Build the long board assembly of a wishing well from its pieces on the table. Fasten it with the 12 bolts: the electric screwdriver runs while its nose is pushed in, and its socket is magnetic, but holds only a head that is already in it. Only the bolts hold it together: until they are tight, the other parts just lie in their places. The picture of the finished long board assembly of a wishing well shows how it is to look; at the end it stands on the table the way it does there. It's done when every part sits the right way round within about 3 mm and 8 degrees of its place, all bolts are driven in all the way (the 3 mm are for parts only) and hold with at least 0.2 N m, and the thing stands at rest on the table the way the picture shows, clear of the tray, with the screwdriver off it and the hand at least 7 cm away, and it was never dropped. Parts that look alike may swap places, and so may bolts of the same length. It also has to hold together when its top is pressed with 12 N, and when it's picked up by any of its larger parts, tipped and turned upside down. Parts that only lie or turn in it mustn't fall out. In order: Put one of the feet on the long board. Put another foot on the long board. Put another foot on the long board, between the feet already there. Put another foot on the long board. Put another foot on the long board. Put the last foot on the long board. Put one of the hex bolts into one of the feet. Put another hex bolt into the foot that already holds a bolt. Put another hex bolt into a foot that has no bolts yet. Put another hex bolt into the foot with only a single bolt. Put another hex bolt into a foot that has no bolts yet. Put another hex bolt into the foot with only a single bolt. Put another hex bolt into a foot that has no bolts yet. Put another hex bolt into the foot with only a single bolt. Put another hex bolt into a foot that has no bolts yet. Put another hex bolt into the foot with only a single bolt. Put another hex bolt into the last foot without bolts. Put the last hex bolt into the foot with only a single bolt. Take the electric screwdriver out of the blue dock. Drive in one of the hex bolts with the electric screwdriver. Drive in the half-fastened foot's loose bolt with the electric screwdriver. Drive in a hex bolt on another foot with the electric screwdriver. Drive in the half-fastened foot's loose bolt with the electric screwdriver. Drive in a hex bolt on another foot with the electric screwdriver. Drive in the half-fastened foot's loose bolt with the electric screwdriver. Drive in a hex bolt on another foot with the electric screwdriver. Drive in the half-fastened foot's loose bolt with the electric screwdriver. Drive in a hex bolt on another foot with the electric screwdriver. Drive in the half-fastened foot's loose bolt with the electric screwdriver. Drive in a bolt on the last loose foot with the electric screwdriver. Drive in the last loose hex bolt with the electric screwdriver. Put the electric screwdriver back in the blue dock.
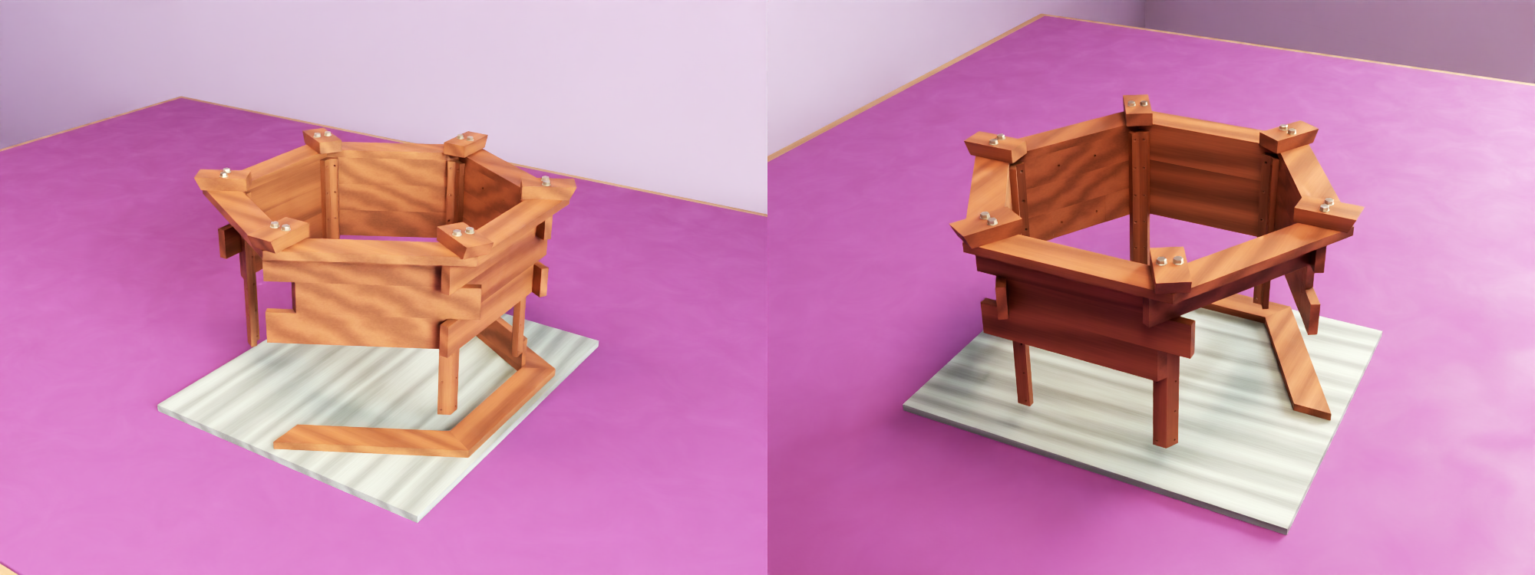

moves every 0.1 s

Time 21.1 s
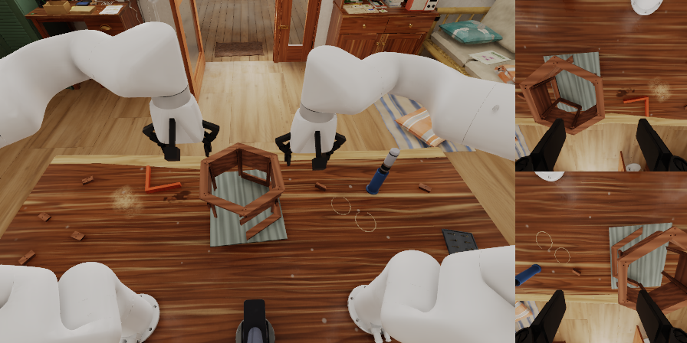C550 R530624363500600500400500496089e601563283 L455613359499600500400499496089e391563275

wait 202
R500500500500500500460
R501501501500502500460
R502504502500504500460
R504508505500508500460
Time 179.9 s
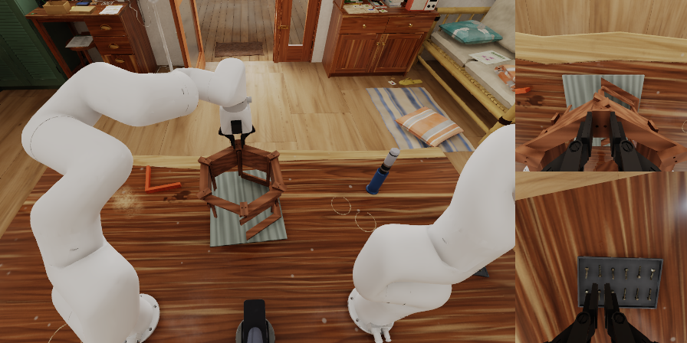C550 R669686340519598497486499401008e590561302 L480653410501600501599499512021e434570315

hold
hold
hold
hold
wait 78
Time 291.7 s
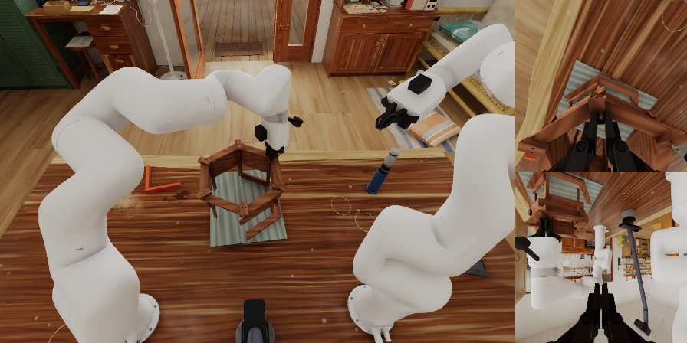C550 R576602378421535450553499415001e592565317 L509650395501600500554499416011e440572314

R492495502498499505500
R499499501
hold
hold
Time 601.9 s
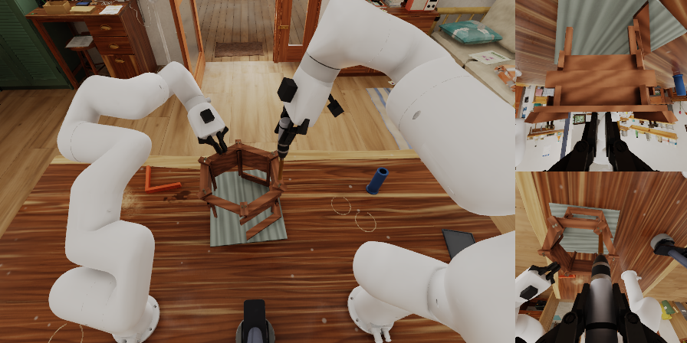C550 R514601364466594491522499402029e562564269 L467651401550555433580499559010e424593344

hold
hold
hold
hold
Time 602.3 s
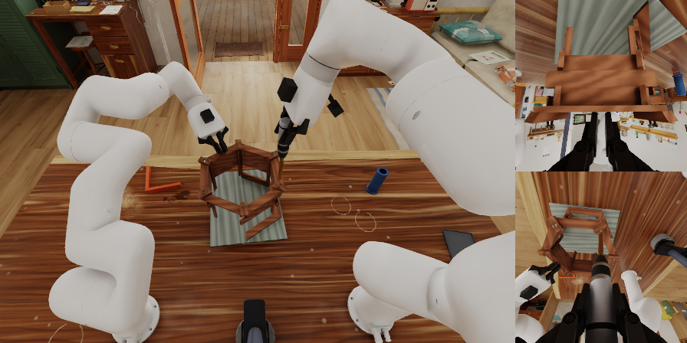C550 R514601364466594491522499402029e562564269 L467651401550555433580499559010e424593344

hold
hold
hold
hold
hold
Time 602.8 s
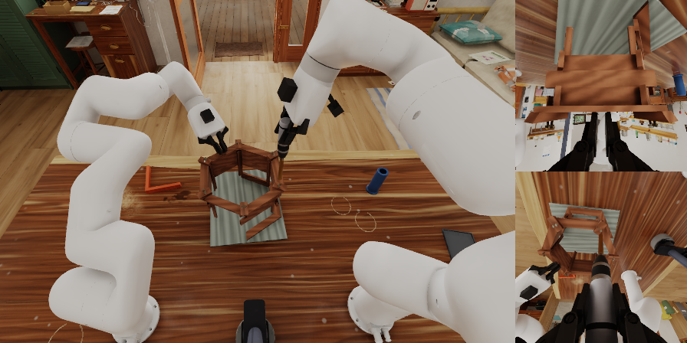C550 R514601364466594491522499402029e562564269 L467651401550555433580499559010e424593344

hold
hold
hold
hold
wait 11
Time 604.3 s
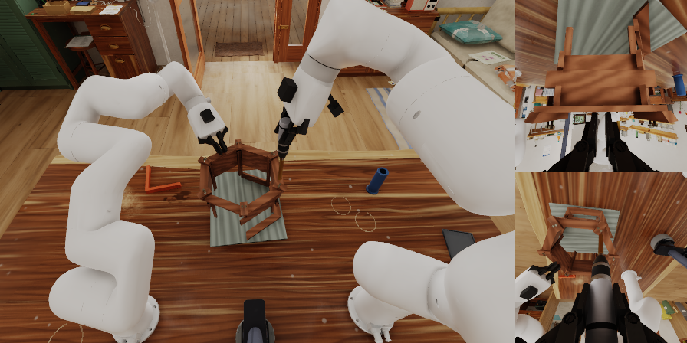C550 R514601364466594491522499402029e562564269 L467651401550555433580499559010e424593344

hold
hold
hold
hold
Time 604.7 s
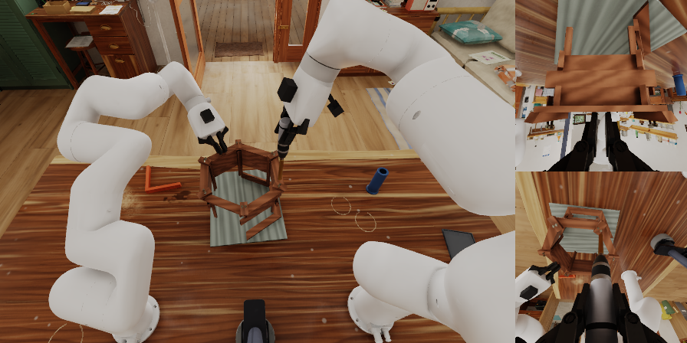C550 R514601364466594491522499402029e562564269 L467651401550555433580499559010e424593344

hold
hold
hold
hold
hold
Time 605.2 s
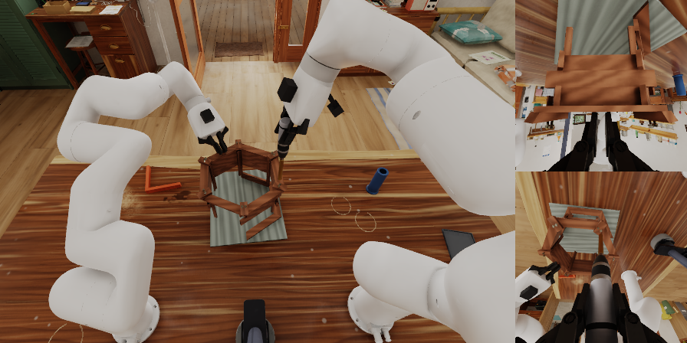C550 R514601364466594491522499402029e562564269 L467651401550555433580499559010e424593344

hold
hold
hold
hold
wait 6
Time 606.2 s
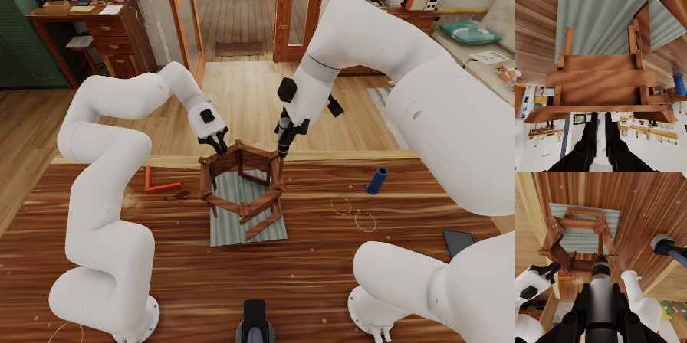C550 R514601364466594491522499402029e562564269 L467651401550555433580499559010e424593344

hold
hold
hold
hold
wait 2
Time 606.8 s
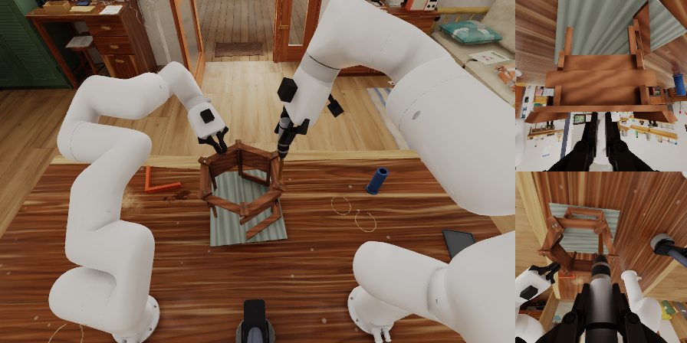C550 R514601364466594491522499402029e562564269 L467651401550555433580499559010e424593344

hold
hold
hold
hold
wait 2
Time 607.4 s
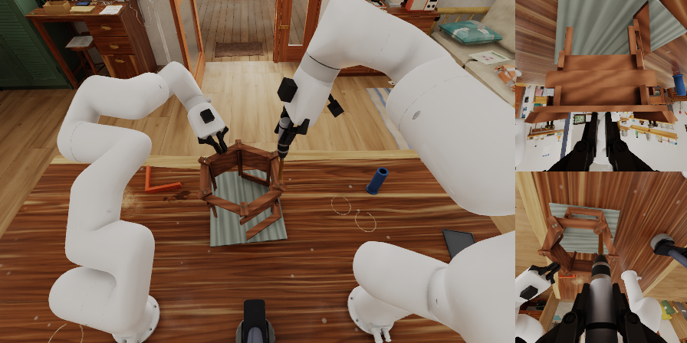C550 R514601364466594491522499402029e562564269 L467651401550555433580499559010e424593344

hold
hold
hold
hold
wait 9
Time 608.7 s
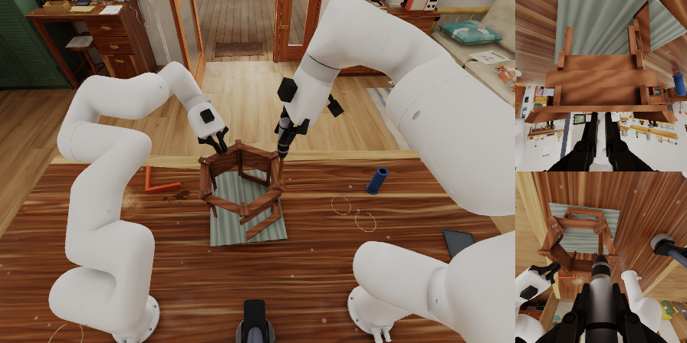C550 R514601364466594491522499402029e562564269 L467651401550555433580499559010e424593344

hold
hold
hold
hold
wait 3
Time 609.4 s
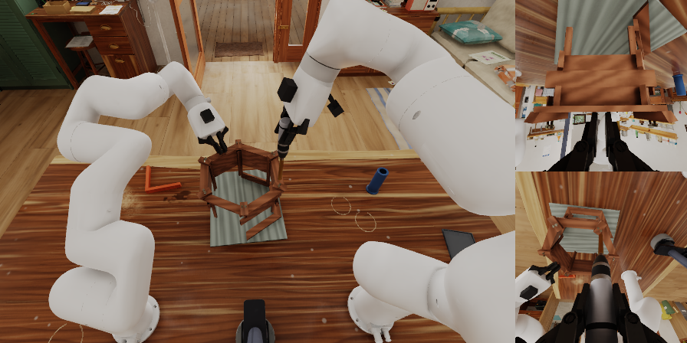C550 R514601364466594491522499402029e562564269 L467651401550555433580499559010e424593344

hold
hold
hold
R500501500
R500503500
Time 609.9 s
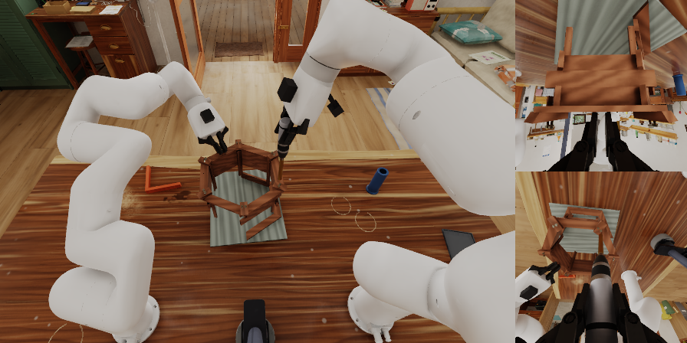C550 R514601364466594491522499402029e562564269 L467651401550555433580499559010e424593344

R500508500
R499512500
R499513500
R500511499
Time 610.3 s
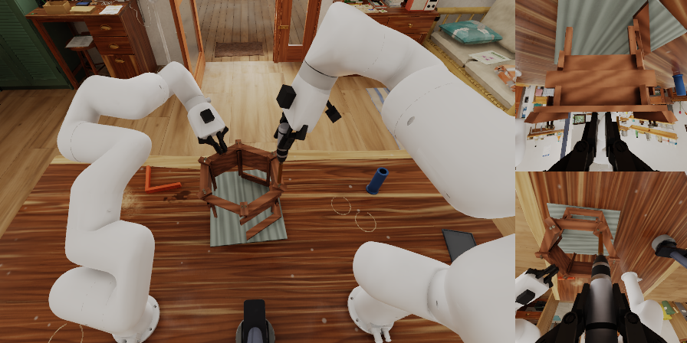C550 R514606364466594491522498402029e562564268 L467651401550555433580499559010e424593344

R501507499
R500506500
R500503500
R500502500
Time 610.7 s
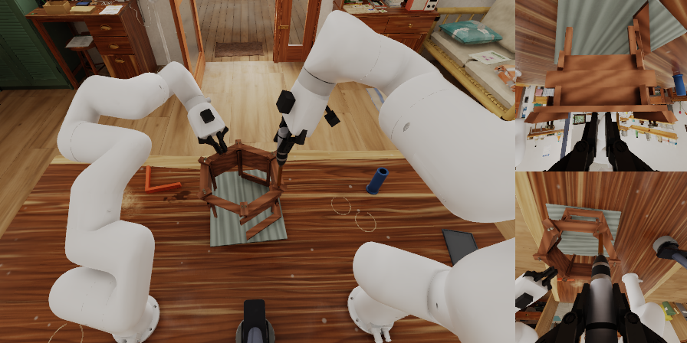C550 R514608364466594491522499402029e562564267 L467651401550555433580499559010e424593344

R501501500
hold
hold
hold
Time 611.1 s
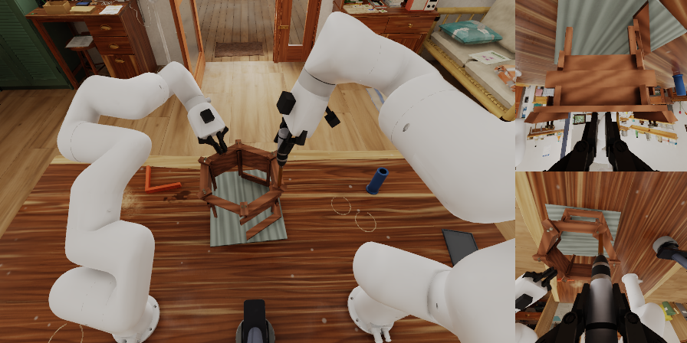C550 R514609364466594491522498402029e562564267 L467651401550555433580499559010e424593344

hold
hold
hold
hold
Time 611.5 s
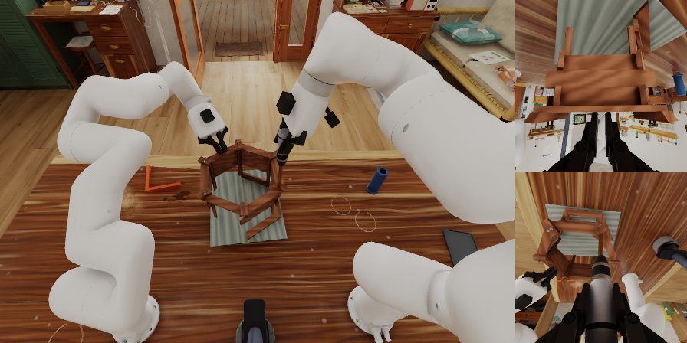C550 R514609364466594491522499402029e562564267 L467651401550555433580499559010e424593344

hold
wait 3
R500501500
R500503500
R500504500
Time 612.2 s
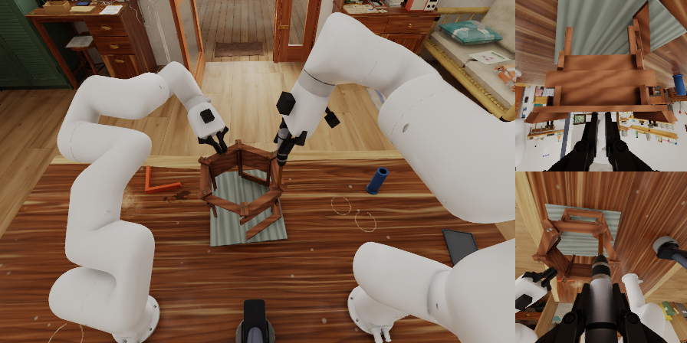C550 R514609364466594491522499402029e562564267 L467651401550555433580499559010e424593344

R500505500
R500506500
R500506500
R500506500
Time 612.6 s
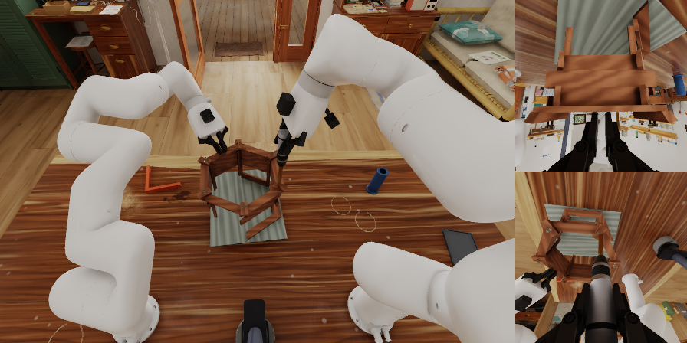C550 R514609364466594491522498402029e562564267 L467651401550555433580499559010e424593344

R500506500
hold
hold
R500505499
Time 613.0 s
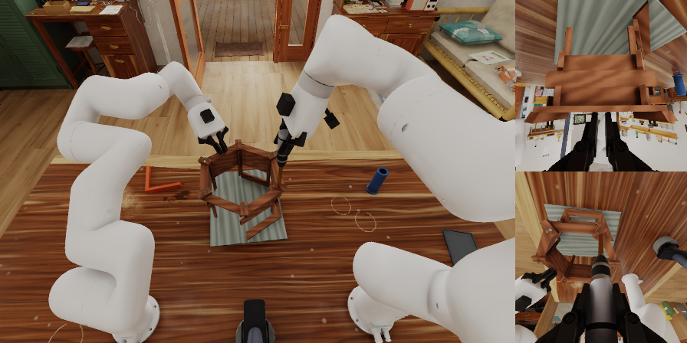C550 R514610364466594491522498402029e562564267 L467651401550555433580499559010e424593344

hold
hold
hold
R500506500
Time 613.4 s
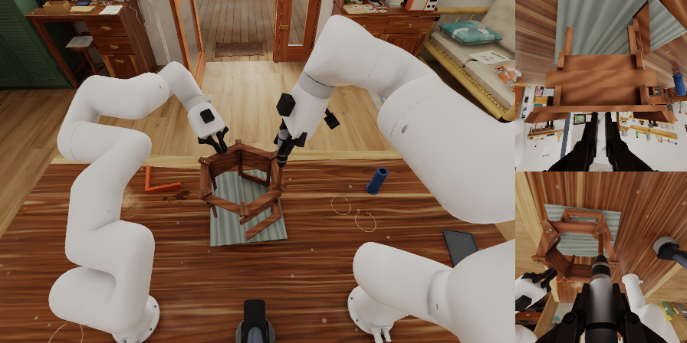C550 R514610364466594491522499402029e562564267 L467651401550555433580499559010e424593344

hold
hold
hold
R500506499
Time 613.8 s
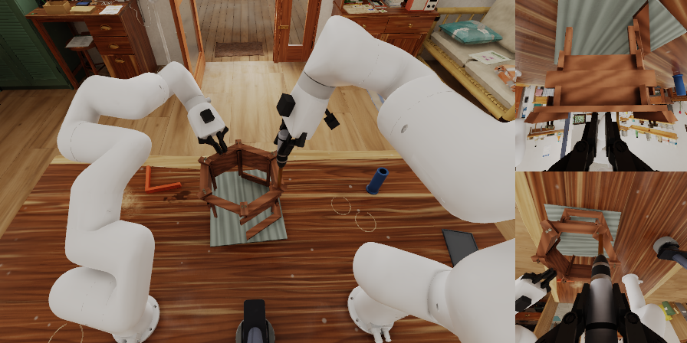C550 R514610364466594491522498402029e562564267 L467651401550555433580499559010e424593344

hold
hold
R500506500
hold
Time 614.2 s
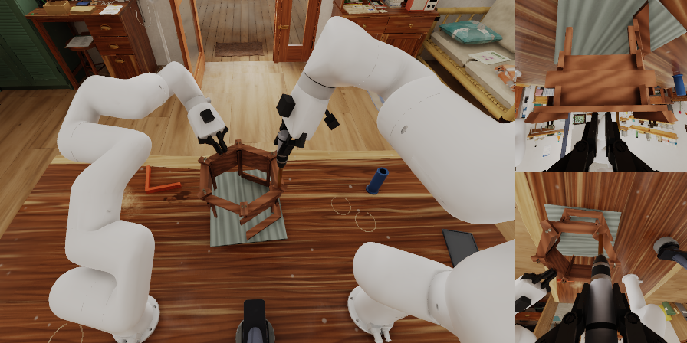C550 R514610364466594491522498402029e562564267 L467651401550555433580499559010e424593344

hold
hold
hold
hold
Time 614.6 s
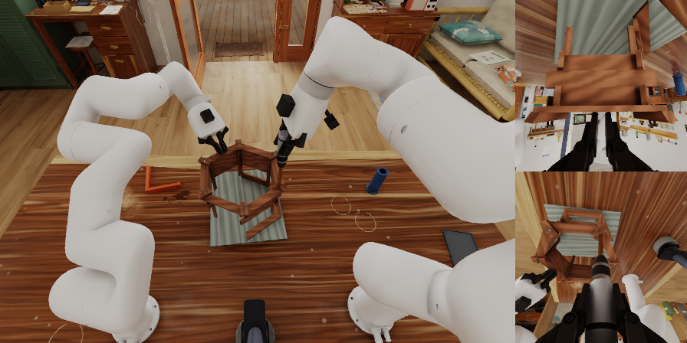C550 R514610364466594491522498402029e562564267 L467651401550555433580499559010e424593344

hold
hold
R500506499
hold
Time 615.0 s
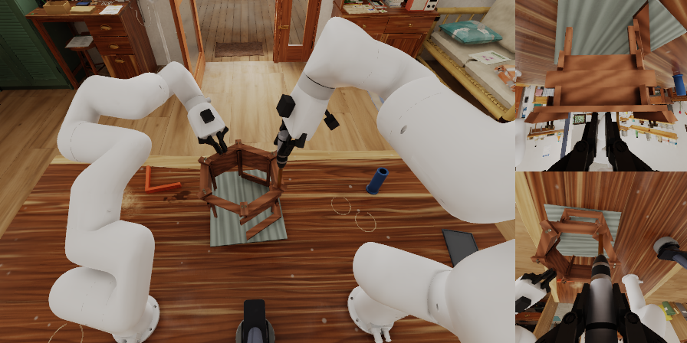C550 R514611364466594491522499402029e562564267 L467651401550555433580499559010e424593344

hold
hold
hold
R500506500
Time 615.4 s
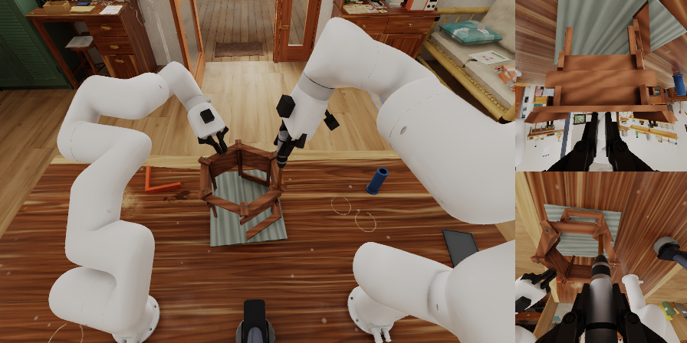C550 R514611364466594491522499402029e562564267 L467651401550555433580499559010e424593344

hold
R500506499
hold
R499506499
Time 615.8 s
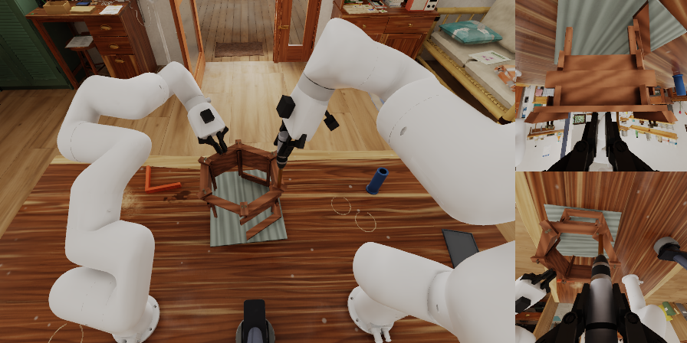C550 R514611364466594491522499402029e562564267 L467651401550555433580499559010e424593344

hold
hold
R500506500
hold
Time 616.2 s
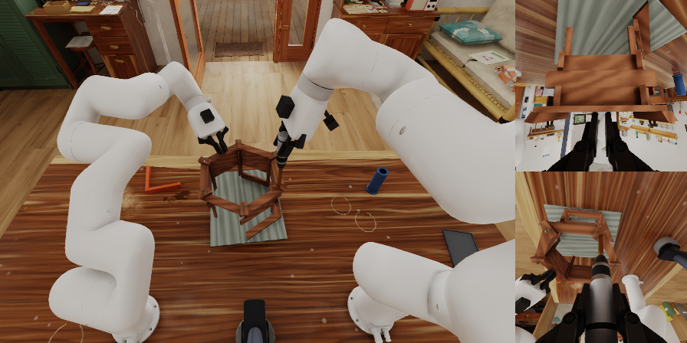C550 R514611364467594491522498402029e562564267 L467651401550555433580499559010e424593344

hold
R501506500
hold
hold
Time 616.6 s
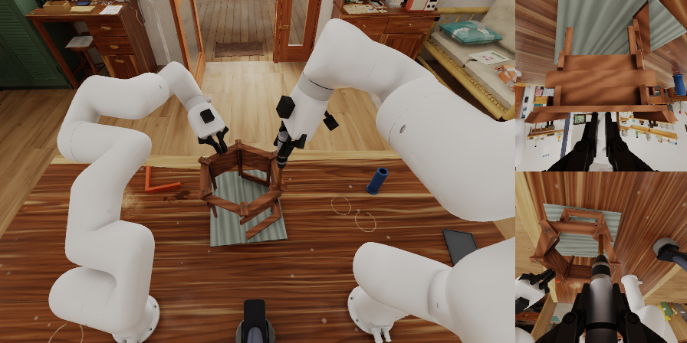C550 R514611364466594490523498403030e562564267 L467651401550555433580499559010e424593344

R500506499
hold
hold
hold
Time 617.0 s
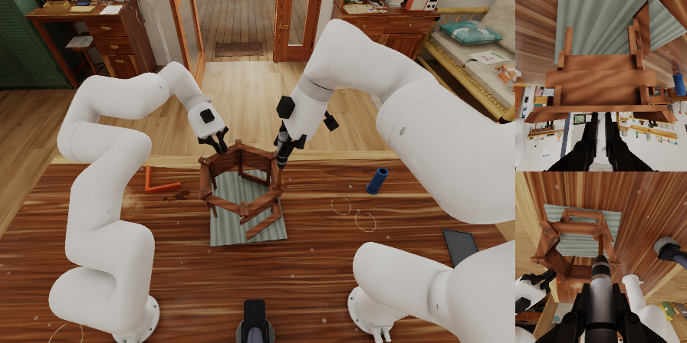C550 R514611364466594491522499402030e562564267 L467651401550555433580499559010e424593344

hold
hold
R500504500500498500500
R500501500500496500500
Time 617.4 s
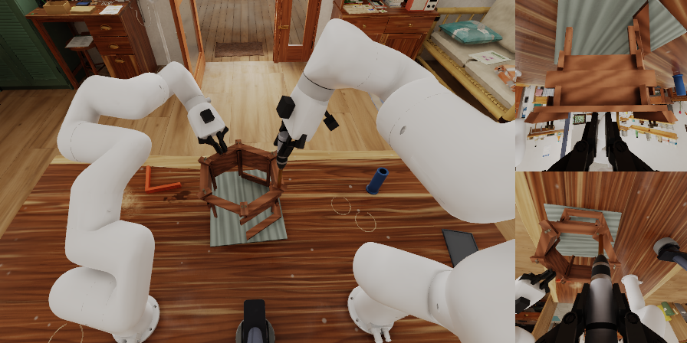C550 R514611364466594490523498403030e562564267 L467651401550555433580499559010e424593344

R500498500500494500500
R500497499500495500500
R500494499500497500500
R500488499e498500502
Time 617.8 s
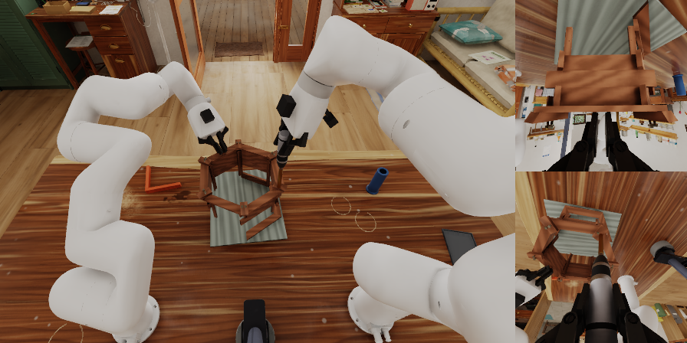C550 R514610364467594489529499404030e563564268 L467651401550555433580499559010e424593344

R499483499
R500484499
R500488500
R499488501
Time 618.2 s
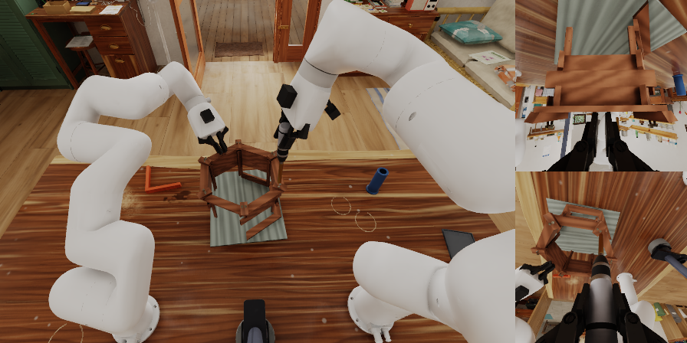C550 R514604363467594489529499404030e563563269 L467651401550555433580499559010e424593344

R492485496
R484479489500501500500
R473478480500502500500
R466484474500503500500
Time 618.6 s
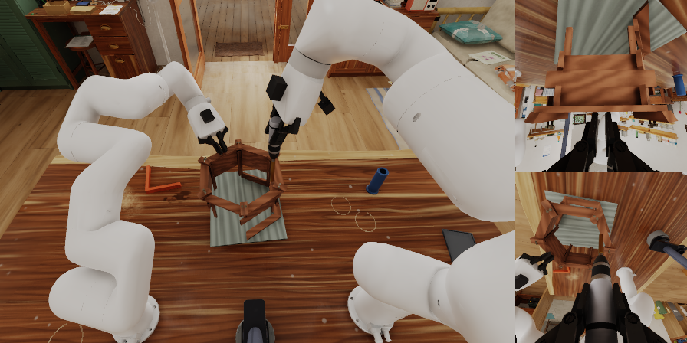C550 R506596358467594489527498404030e563564269 L467651401550555433580499559010e424593344

R460492471500503500500
R460499470500503500500
R468509476500503500500
R479515484e493508484
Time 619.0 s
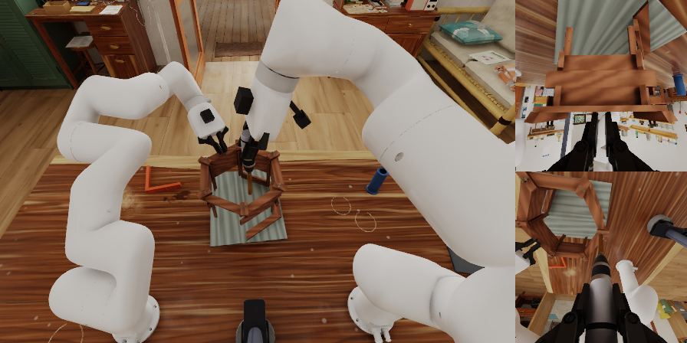C550 R491597347467594491523499403030e561566263 L467651401550555433580499559010e424593344

R489515492500502501500
R496510497
hold
hold
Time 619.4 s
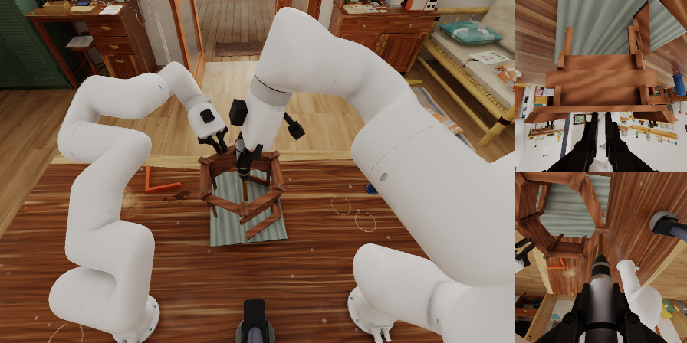C550 R490601346466594491521499402030e559568259 L467651401550555433580499559010e424593344

R500499500
hold
hold
hold
hold
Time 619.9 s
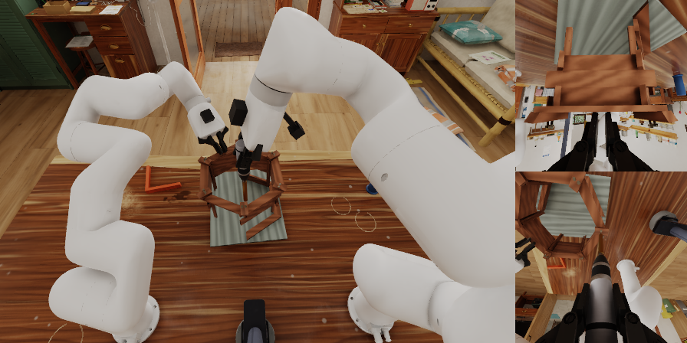C550 R490601346466594492521499402030e559568259 L467651401550555433580499559010e424593344

hold
hold
hold
hold
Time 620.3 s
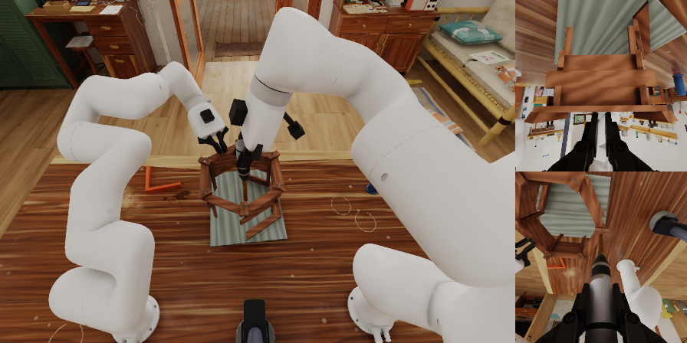C550 R490601346466594492521499402030e559568259 L467651401550555433580499559010e424593344

hold
hold
hold
hold
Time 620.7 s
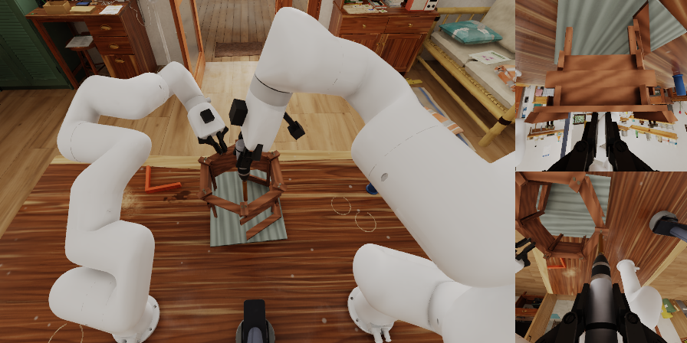C550 R490601346466594491521499402030e559568259 L467651401550555433580499559010e424593344

hold
hold
hold
hold
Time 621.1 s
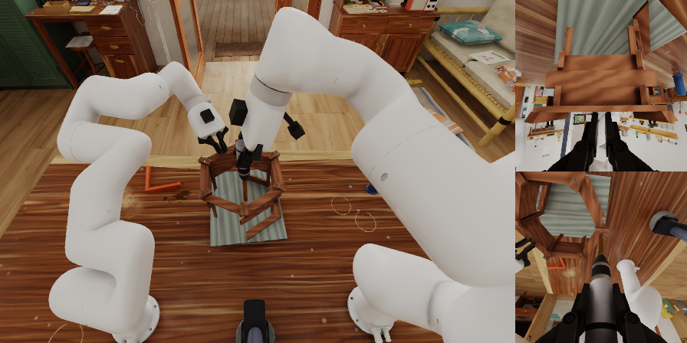C550 R490601346466594491521499402030e559568259 L467651401550555433580499559010e424593344

hold
hold
hold
hold
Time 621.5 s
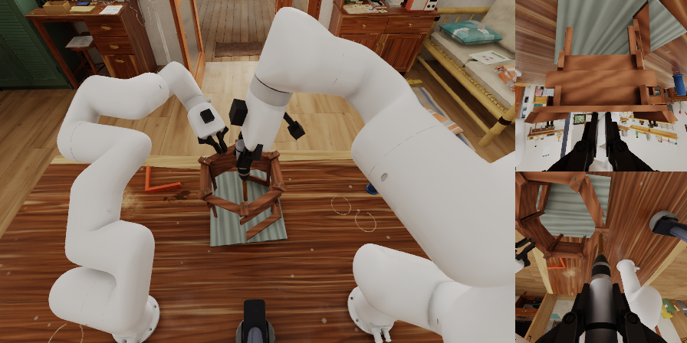C550 R490601346466594491521499402030e559568259 L467651401550555433580499559010e424593344

R500500500
R500502500
R500506500
R500511499
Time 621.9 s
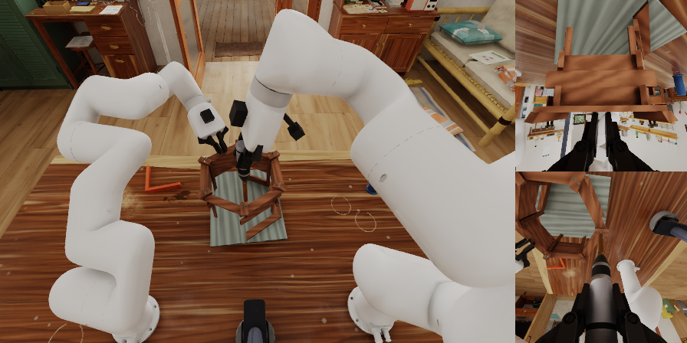C550 R490602346466594491521499402030e559568259 L467651401550555433580499559010e424593344

R500514499
R499513499
R499509500
R499506500
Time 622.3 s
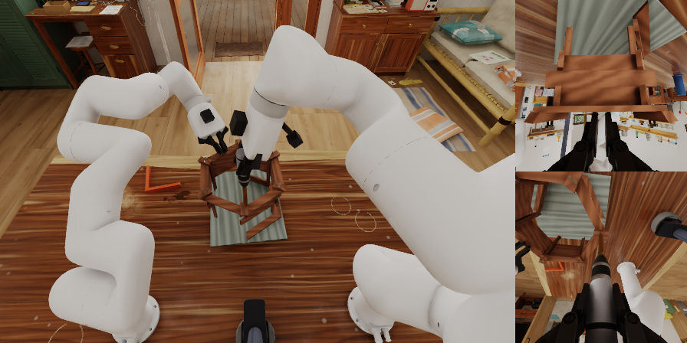C550 R489608345466594491522499402030e559569258 L467651401550555433580499559010e424593344

R500504500
hold
R501502500
hold
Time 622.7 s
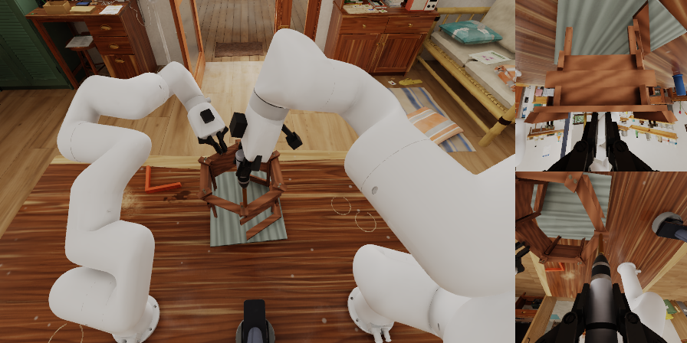C550 R489608345466594492522499402030e559569257 L467651401550555433580499559010e424593344

hold
R500502500
hold
hold
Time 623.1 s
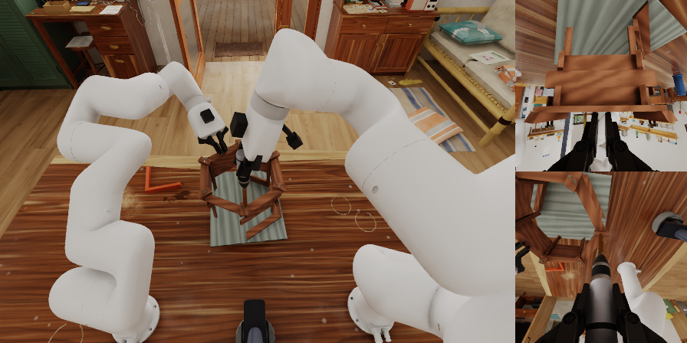C550 R489608345466594492521499402030e559569257 L467651401550555433580499559010e424593344

hold
hold
hold
hold
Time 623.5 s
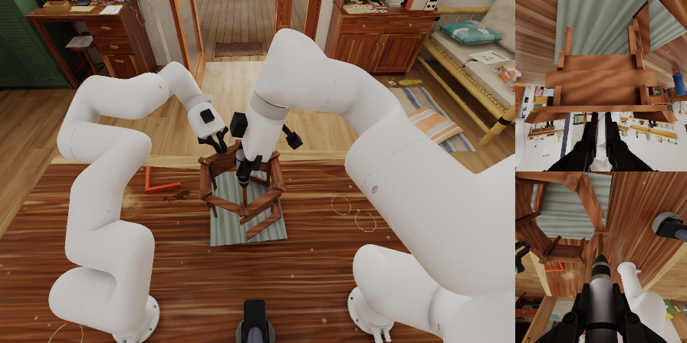C550 R489608345466594491521499402030e559569257 L467651401550555433580499559010e424593344

hold
hold
R500503500
R500504501
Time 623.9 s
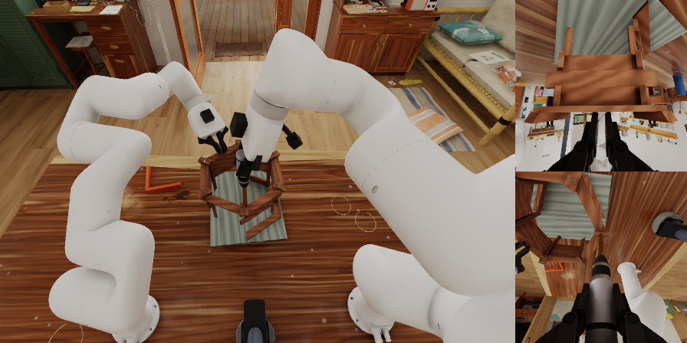C550 R489608345466594491521499402030e559569257 L467651401550555433580499559010e424593344

R500506500
R500506500
R500507499
hold
